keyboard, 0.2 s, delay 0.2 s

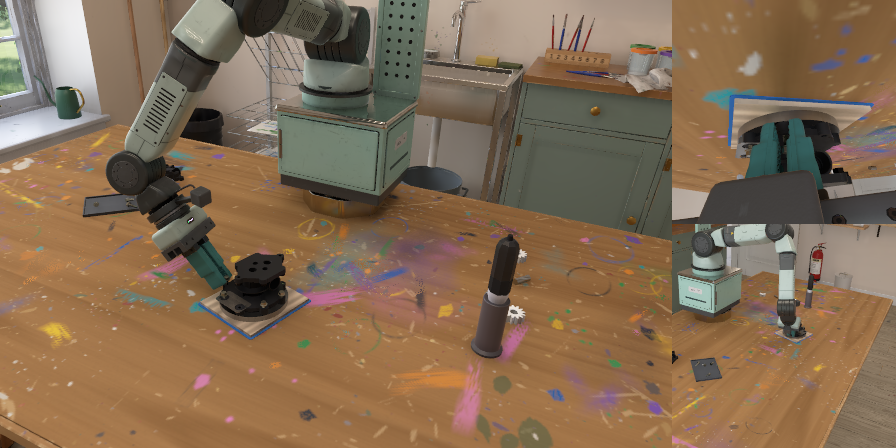R -183 509 751, 58 79 -19, 29 2 96, 11. Camera 545, 2 47 88, 100 -3 0

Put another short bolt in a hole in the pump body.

> z14
